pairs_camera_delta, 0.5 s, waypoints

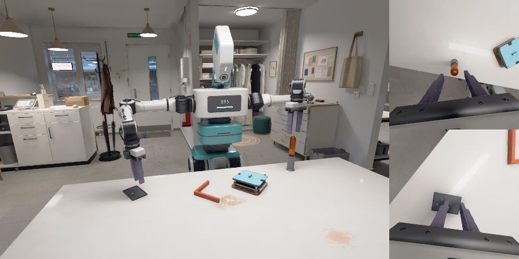R -265 239 981, 10 96 27, 69 13 -71, 35. L 567 8 1172, 2 97 24, -86 14 -49, 64. Base. Camera 535, -2 -97 -24

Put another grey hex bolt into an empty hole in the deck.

R: position x=-29 y=+32 z=+5 rotation rx=-2.3 ry=-2.0 rz=+4.0 | L: position x=+0 y=+0 z=+0 rotation rx=+0.0 ry=-0.1 rz=+0.0 | base forward=+0 left=+0 turn_left=+0.0
